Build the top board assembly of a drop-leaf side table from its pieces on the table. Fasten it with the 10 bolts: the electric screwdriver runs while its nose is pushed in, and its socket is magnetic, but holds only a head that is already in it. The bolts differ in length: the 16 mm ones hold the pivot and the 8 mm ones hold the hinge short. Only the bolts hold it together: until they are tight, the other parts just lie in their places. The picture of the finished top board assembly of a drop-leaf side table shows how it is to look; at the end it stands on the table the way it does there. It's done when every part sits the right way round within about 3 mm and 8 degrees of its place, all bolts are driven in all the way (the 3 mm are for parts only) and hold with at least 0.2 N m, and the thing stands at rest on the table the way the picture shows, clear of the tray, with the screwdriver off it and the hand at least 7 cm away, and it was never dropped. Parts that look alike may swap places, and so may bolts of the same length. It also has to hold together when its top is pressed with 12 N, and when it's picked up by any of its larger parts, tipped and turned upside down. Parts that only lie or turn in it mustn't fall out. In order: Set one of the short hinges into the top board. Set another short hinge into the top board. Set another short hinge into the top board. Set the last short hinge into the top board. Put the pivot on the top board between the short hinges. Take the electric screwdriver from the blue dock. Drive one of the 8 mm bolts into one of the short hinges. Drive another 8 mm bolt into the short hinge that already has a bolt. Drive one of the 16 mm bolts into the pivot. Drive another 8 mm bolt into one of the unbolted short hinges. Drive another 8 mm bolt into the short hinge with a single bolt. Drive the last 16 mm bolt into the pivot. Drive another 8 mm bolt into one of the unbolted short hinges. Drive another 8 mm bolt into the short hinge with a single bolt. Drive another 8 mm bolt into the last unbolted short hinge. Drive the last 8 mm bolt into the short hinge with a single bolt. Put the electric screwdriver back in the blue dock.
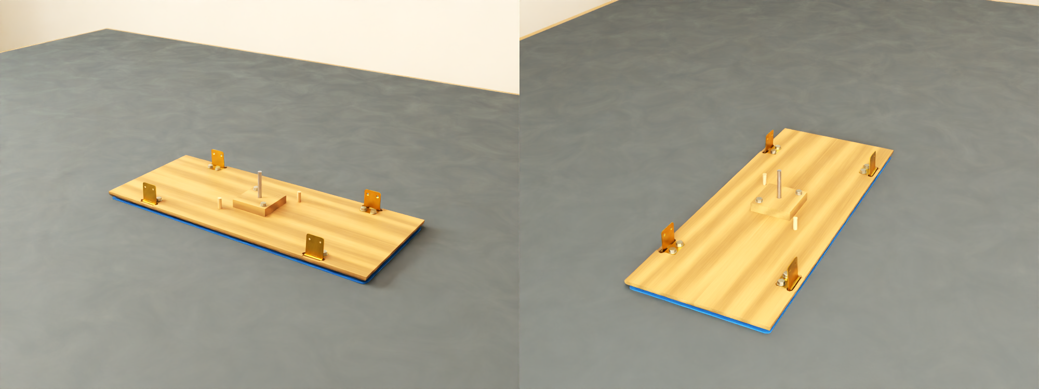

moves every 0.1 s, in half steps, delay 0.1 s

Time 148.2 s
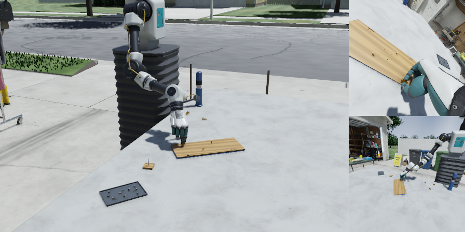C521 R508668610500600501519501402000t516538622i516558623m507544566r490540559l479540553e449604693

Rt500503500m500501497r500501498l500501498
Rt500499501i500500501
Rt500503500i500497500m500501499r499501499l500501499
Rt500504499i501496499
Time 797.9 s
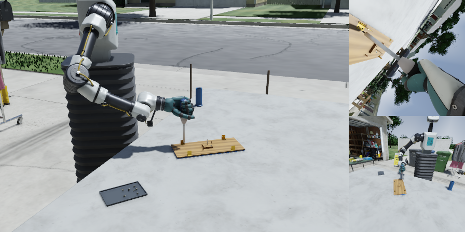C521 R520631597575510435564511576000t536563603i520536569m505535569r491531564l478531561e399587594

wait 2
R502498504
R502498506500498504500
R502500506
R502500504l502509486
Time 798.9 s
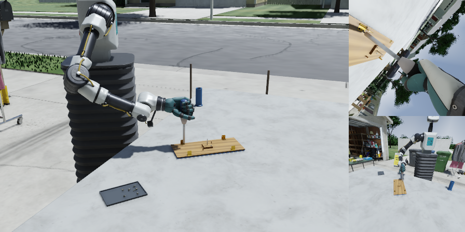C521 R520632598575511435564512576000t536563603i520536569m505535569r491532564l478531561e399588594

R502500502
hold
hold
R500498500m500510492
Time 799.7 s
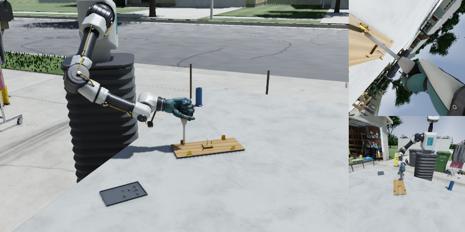C521 R520632597575512435564512576000t536563603i520536569m506534569r491531564l478531561e400588594

R502498512
hold
R500498506
R496496500
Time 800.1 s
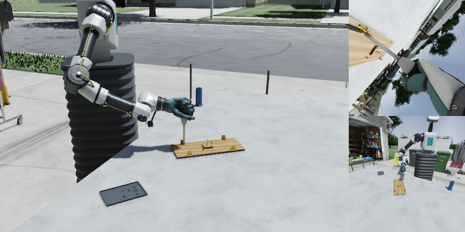C521 R520632598576511435563512576000t536563603i520536569m506534569r491531564l478531561e400588594

R494498496
hold
hold
R506496502
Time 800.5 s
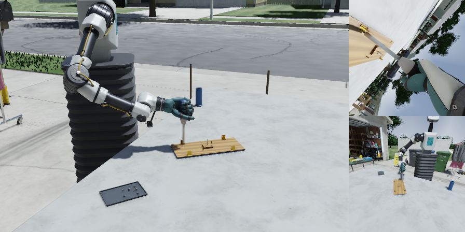C521 R519632597575511435564512576000t536563603i520536569m506534569r491531564l478531561e399587594

R510498504
R510498504i500510487m499511493
R504496504
R498496506
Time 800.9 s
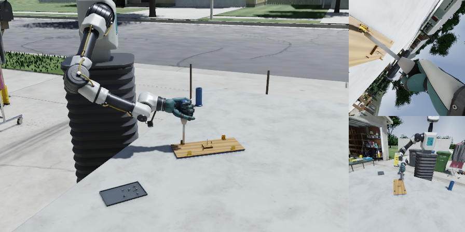C521 R520632597575512435563512576000t536563603i520536569m505535569r491531564l478531561e400588594

R494496508
hold
R498498504
R502498500
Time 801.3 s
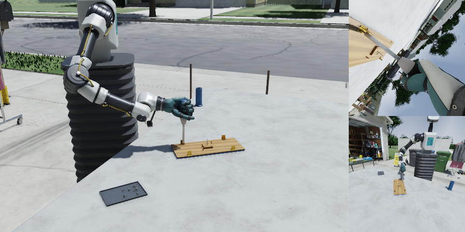C521 R519632598575511435563512576000t536563603i520536569m505535569r491532564l478531561e399588594

R504498498l501509486
hold
hold
R502496502
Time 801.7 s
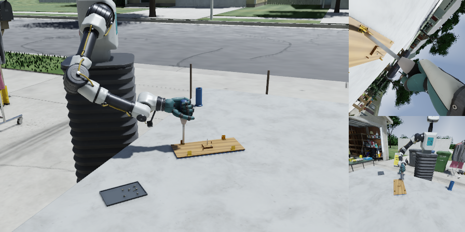C521 R520632597575512435564512576000t536563603i520536569m505535569r491532564l478531561e399588594

Rm500510492
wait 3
Rr499512491
hold
hold
R502496504
R502494504i501509486
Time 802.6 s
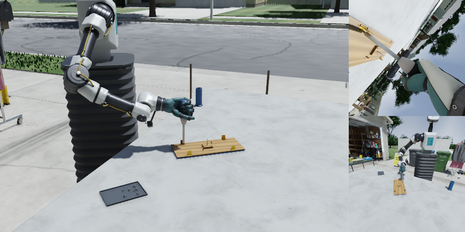C521 R520632597575511435564512576000t536563603i520536569m506535569r491532564l478531561e399588594

hold
R502492504
hold
hold
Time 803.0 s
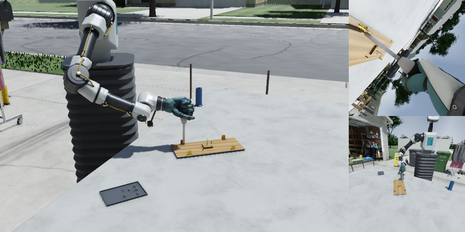C521 R520632598575511435564512576000t536563603i520536569m506535569r491532564l478531561e399588594

hold
hold
hold
hold
hold
Rr498512491
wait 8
R502498502
R502500502502502500500
R504500500
hold
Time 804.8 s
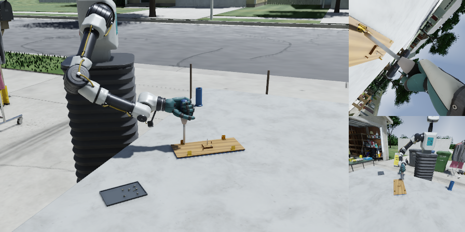C521 R520632598575511435564511576000t536563603i520536569m506534569r491532564l478531561e399589595

R502496502
Rm499511493
R502498502
R504500500
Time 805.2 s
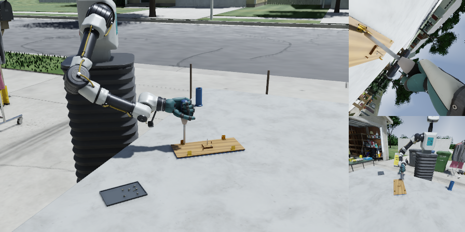C521 R520632597575511435564511576000t536563603i520536569m505535569r491532564l478531561e400589595

R506498498
R504496500
R502498502
R498498508
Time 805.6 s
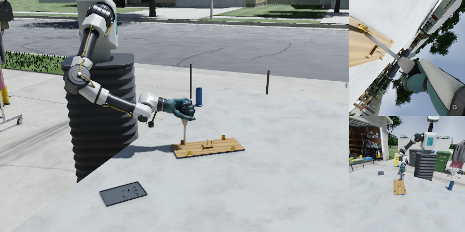C521 R521633597575512435564511576000t536563603i520536569m505535569r491532564l478531561e400589595

R496498510
Rm499510492
R500498504
R500500496
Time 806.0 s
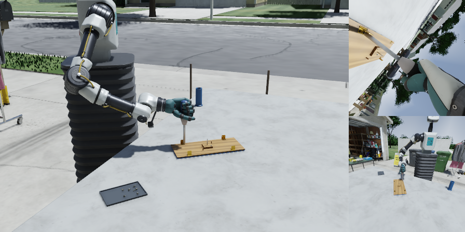C521 R520633598575511435564511576000t536563603i520536569m505534569r491532564l478531561e399590596

R500500492
Rl502508485
R502498500
R506498506m500511492
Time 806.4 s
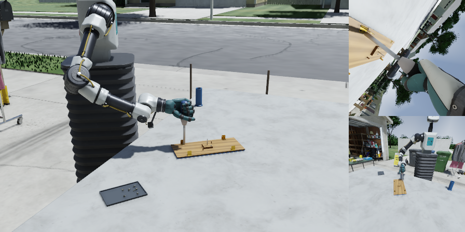C521 R520633597575512435564511576000t536563603i520536569m505534569r491531564l478531561e400589595

R508498510r499512491
hold
R502498504
R496496502
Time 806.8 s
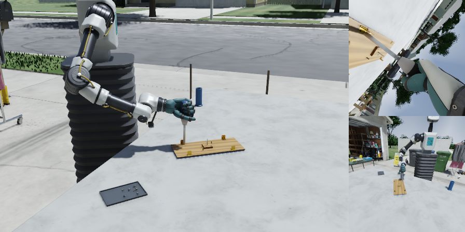C521 R521633598575512435564512576000t536563603i520536569m506534569r491531564l478531561e400590595

R492496502
Ri500509487l502509486
R498498502
R502498502t499502499
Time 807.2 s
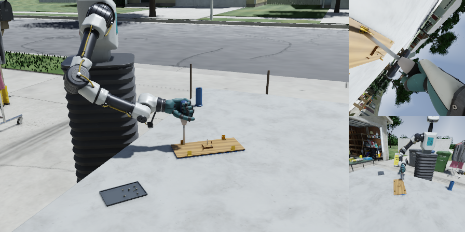C521 R520633598575511435564511576000t535563603i520537569m506534569r491531564l478531561e399589595

R506498502
Ri501509487r498512491
hold
hold
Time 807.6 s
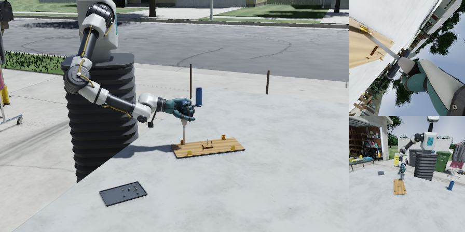C521 R520633597575512435564511576000t535563603i520537569m506534569r491531564l478531561e400589595

Rm499511493
hold
hold
Rm500511493
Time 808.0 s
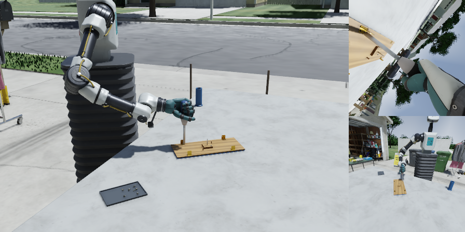C521 R520633597575512435564511576000t535563603i520537569m506534569r491531564l478531561e400589595

Rl502509487
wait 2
R500500500
R500502500
R502502500
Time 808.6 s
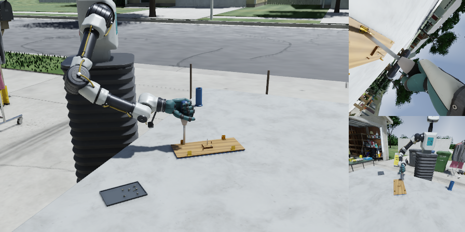C521 R520634597575512435564511576000t535563603i520537569m506535569r491532564l478531561e400589595

R502502500
R502502502
hold
R500500504
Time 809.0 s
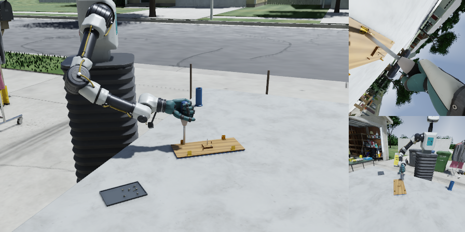C521 R520634597575512435564511576000t535563603i520537569m506535569r491532564l478531561e400589595

hold
R498500502
R498502500
R500500498m499510492
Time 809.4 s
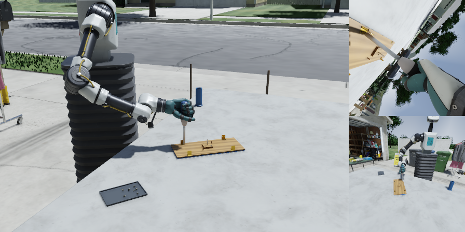C521 R520634597575512435564511576000t535563603i520537569m506535569r491532564l478531561e400589595

hold
R502502502l501508486
hold
Ri501509486
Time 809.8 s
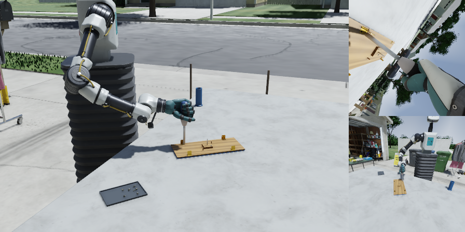C521 R520634597575512435564511576000t535563603i520537569m505534569r491532564l478531561e400589595

hold
hold
hold
hold
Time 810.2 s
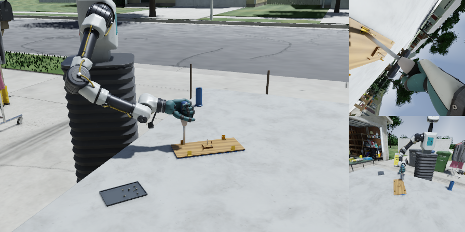C521 R520634597575512435564511576000t535563603i520537569m505534569r491531564l478531561e400589595

hold
Rl502509487
hold
hold
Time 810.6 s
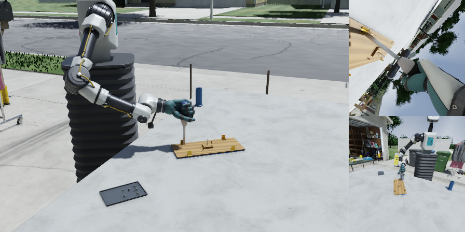C521 R520634597575512435564511576000t535563603i520537569m505534569r491532564l478531561e400589595

R502502502
R502504502
hold
hold
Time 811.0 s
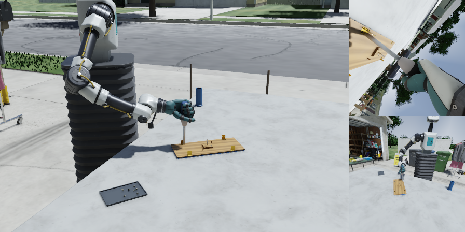C521 R520635597575512435564511576000t535563603i520537569m505534569r491532564l478531561e400590595

hold
R500502502
hold
hold
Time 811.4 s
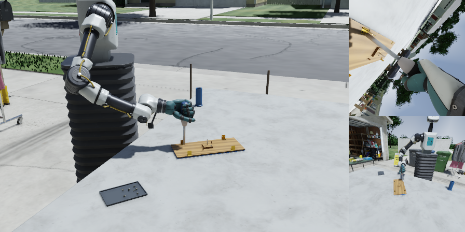C521 R520635597575512435564511576000t535563603i520537569m505534569r491532564l478531561e400590595

hold
R500502502m500511493
hold
hold
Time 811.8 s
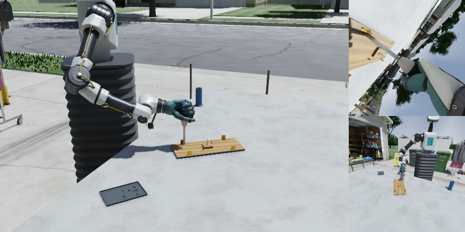C521 R520635597575512435564511576000t535563603i520537569m506535569r491532564l478531561e400590595

hold
hold
R500502500i501508486r498512491
hold
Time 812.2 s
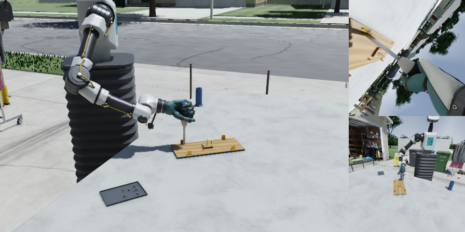C521 R520635597575512435564511576000t535563603i520537569m506535570r491532564l478531561e400589595

hold
R500502502l501508486
Rm499510492
hold
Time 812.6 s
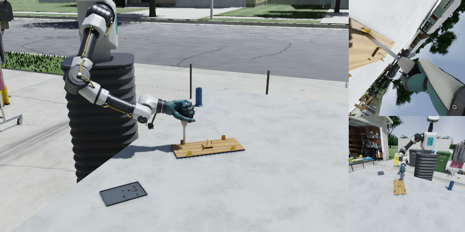C521 R520635597575512435564511576000t535563603i520537569m506535569r491532564l478531561e400590595

R502502502
Rl502508486
Rm500510492
R500502502
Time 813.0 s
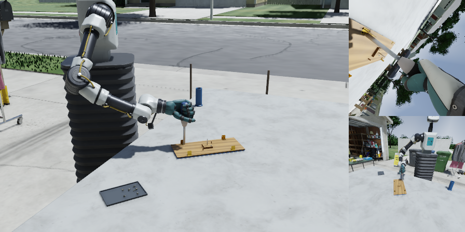C521 R520635597575512435564511576000t535563603i520537569m505535569r491532564l478531561e400590595

hold
hold
hold
hold
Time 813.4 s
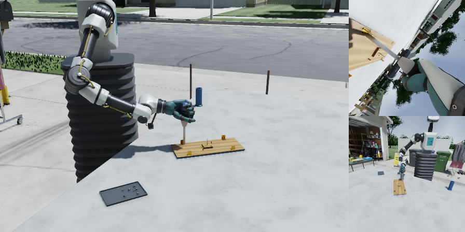C521 R520635597575512435564511576000t535563603i520537569m506535569r491532564l478531561e400590595

Rl502508485
R502500502498496500500
R504496504498486498500
R498494502500484492500
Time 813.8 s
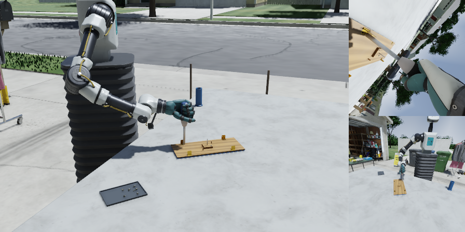C521 R521635598578512438561511579000t535563603i520537569m506534569r491531564l478531561e401587593

R480494493505490482500
R466496487509498472500
R455500484511500466500l502509486
R453502482511500462500
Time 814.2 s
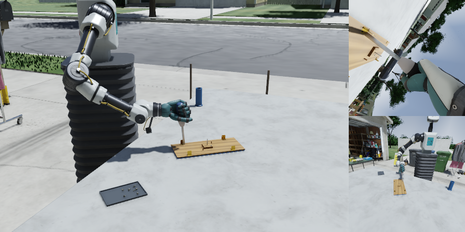C521 R515633595581503441559495581000t535563603i520537569m506534569r491531564l478531561e399584591

R453506480511500462500
R461508485511500468500
R474508489507500478500
R486504494502500488500
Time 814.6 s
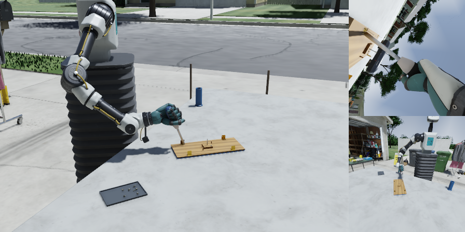C521 R507634592580491441555475579000t535563603i520537569m506534569r491531564l478531561e396588595

R492500498i500509486m499511493
R496498500
R496492500
R494484498
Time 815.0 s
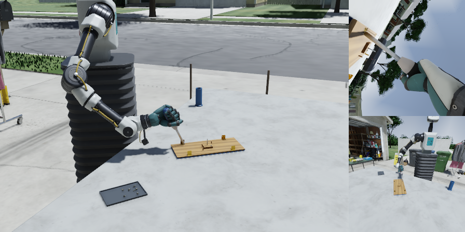C521 R505634591580489441555473579000t535563603i520537569m505534569r491532564l478531561e396589596

R490472498
R490470500498500500500l502509487
hold
hold
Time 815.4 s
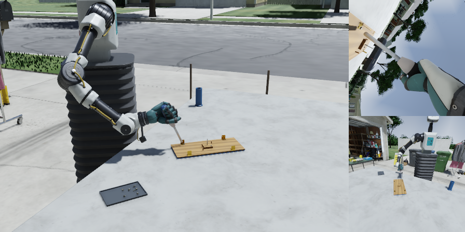C521 R503630590580488441555474580000t535563603i520537569m505535569r491532564l478531561e394584593

hold
hold
R502496502
hold
Rr499512491
hold
hold
hold
hold
Rr498512491
hold
hold
hold
Ri501508486
hold
hold
Rl501508487
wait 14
Rl502509487
hold
hold
hold
Rr498512491
hold
hold
hold
hold
hold
hold
Rm500510492
hold
hold
R502494496500502500500
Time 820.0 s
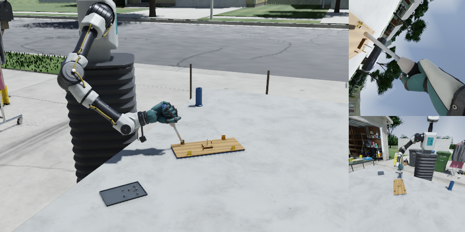C521 R503630590580488441555474580000t535563603i520537569m506534569r491532564l478531561e394585593

R501488484502508498500
R499480466502518496500
R498474450502526494500i500509486
R496472436502532492500
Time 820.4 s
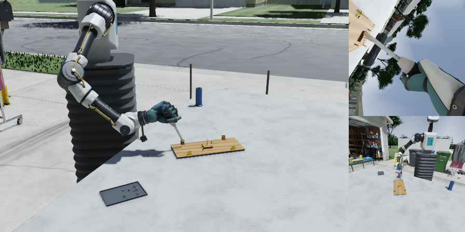C521 R503627583572486432563472573000t535563603i520537569m506534569r491532564l478531561e394584592

R493472430502536494500
R489476426500538494500
R481478427500538496500
R475482427502538498500m499511493
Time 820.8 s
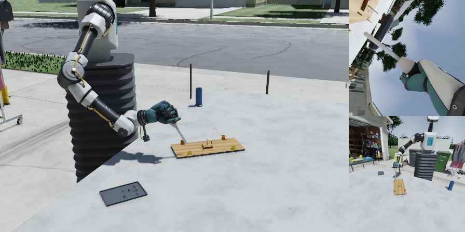C521 R499622567552484416578468554000t535563603i520537569m506534569r491532564l478531561e395584592

R471486429502538500500
R469488429500540500500
R466488431500540500500
R464490435502540502500
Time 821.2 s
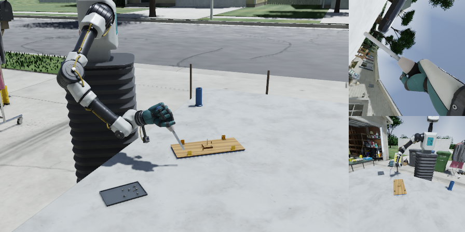C521 R491621551527484405590468531000t535563603i520537569m505535569r491532564l478531561e395583591

R462492439502538504500
R458496440502538506500l501508487
R454498440504538508500
R452500442504538508500
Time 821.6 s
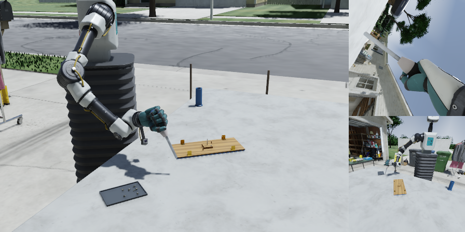C521 R481620537502486401596472506000t535563603i520537569m505535569r491532564l478531561e395582591

R448500446504538510500
R446502450504538510500
R444504454506538510500
R443508458508536512500
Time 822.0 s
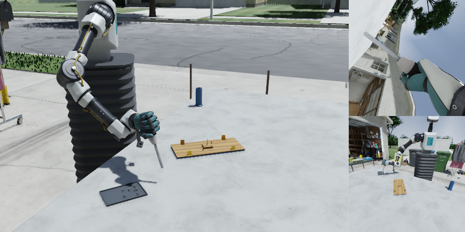C521 R469622526476488404596479479000t535563603i520537569m505535569r491532564l478531561e395582590

R443510462508536512500
R443510466508534512500i501509486
R443510470509534514500
R447508476509532514500
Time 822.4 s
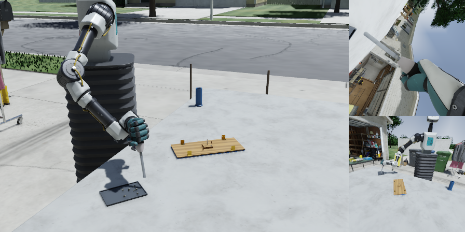C521 R455625518454489412589491455000t535563603i520537569m505535569r491532564l478531561e395581590

R453506482508528512500r499512491
R466508489506520508500
R482516495504512504500
R494518500l502509487
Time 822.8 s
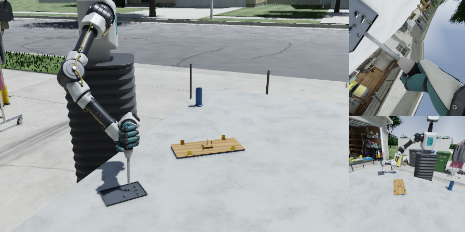C521 R447628515442489419581499442000t535563603i520537569m505535569r491532564l478531561e396583591

R500510502
hold
R502496502502500498500
hold
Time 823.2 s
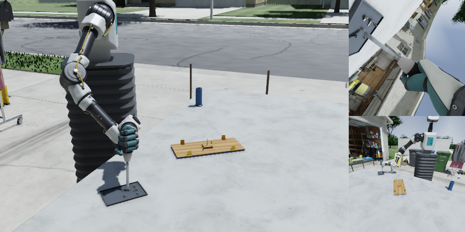C521 R447630515442489420581499441000t535563603i520537569m505535569r491532564l478531561e397585592

hold
hold
Rr498512491
hold
hold
Rm500510492
hold
hold
hold
hold
hold
hold
hold
Rm499511493
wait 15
Rr499512491
hold
hold
hold
hold
hold
hold
hold
hold
Rr498512491l501508487
hold
hold
hold
hold
hold
hold
R504498502500502498500
R506500502500506498500
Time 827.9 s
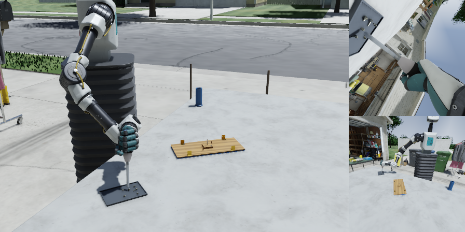C521 R447630515441489420581498441000t535563603i520537569m505535569r491532564l478531561e397585592

R504502502
R502500502
R502500500l502508486
hold
